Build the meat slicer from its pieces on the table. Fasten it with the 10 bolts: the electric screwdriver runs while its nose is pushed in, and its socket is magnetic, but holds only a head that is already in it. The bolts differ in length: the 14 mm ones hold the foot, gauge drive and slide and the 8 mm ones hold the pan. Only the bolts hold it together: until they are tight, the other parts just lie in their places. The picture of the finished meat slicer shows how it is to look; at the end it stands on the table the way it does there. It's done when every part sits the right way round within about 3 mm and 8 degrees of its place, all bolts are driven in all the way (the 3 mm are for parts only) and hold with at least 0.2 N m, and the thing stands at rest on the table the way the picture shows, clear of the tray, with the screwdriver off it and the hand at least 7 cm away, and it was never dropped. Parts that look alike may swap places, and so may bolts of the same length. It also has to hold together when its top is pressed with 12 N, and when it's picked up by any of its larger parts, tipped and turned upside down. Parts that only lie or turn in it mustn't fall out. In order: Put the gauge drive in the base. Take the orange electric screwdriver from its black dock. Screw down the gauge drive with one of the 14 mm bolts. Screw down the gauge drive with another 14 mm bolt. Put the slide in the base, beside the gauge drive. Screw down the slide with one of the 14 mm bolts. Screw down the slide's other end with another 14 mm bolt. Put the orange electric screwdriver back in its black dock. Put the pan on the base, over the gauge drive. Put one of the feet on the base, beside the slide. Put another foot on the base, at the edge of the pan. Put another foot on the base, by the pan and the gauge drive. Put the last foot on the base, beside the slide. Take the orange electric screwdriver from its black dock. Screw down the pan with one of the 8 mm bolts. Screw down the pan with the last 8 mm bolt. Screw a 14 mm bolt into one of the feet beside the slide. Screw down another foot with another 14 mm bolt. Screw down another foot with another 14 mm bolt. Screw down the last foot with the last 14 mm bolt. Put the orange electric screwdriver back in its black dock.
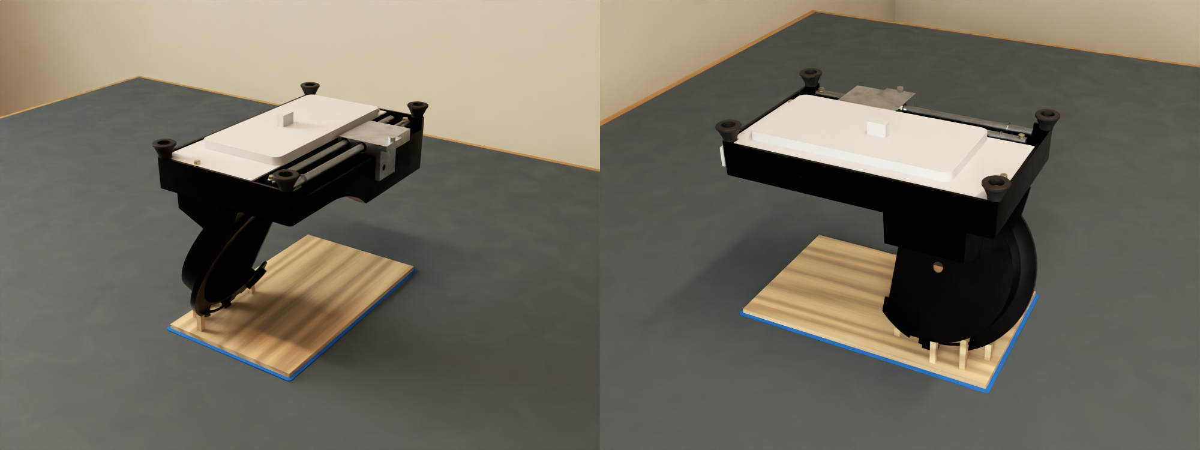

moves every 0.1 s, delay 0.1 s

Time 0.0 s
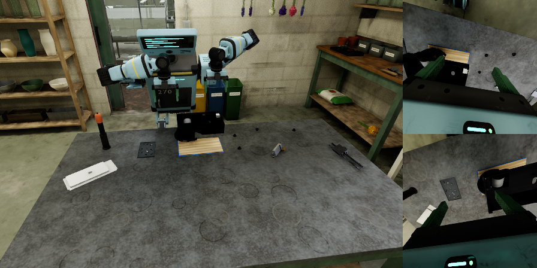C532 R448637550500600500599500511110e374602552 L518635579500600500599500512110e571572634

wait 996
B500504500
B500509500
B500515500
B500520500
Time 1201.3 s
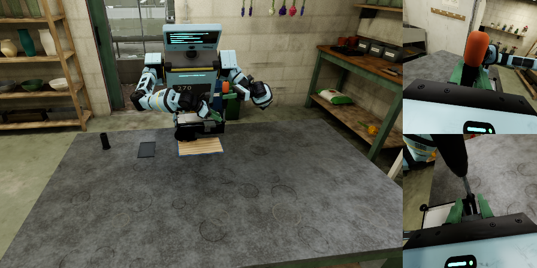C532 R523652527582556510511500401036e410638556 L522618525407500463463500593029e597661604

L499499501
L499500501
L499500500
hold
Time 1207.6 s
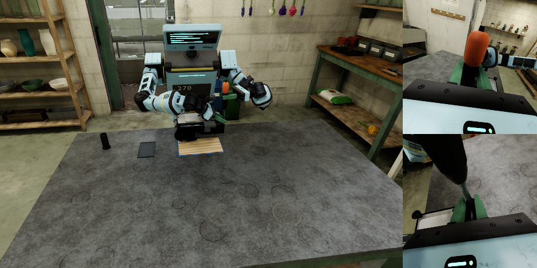C532 R529656527582556509511500401021e416640557 L522619525407500463463501593029e597662605

hold
hold
hold
hold
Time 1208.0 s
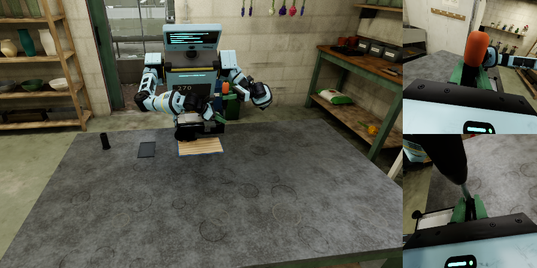C532 R529656527582556509511500401021e416640557 L522619525407500463463501593029e597662605

R500500501500500500515
R500500501500500500511
hold
hold
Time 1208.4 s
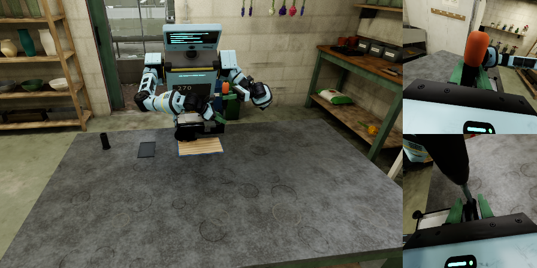C532 R529656528582556509511500401034e415640557 L522619525407500463463501593029e597662605

L500503499
hold
hold
hold
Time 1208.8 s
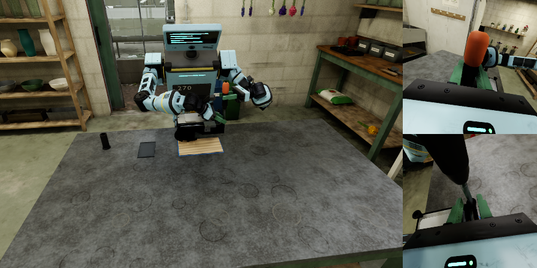C532 R528656528582556509511500401032e415640557 L522619525407500463463500593029e597662605

hold
hold
hold
hold
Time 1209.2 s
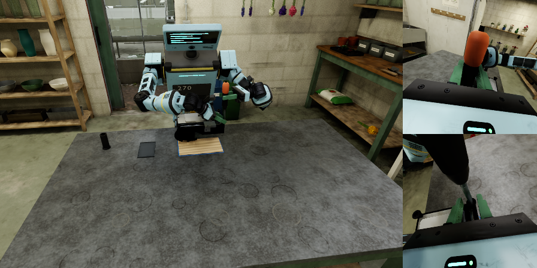C532 R528656528582556509511500401032e415640557 L522619525407500463463500593029e597662605

hold
hold
hold
L499501500
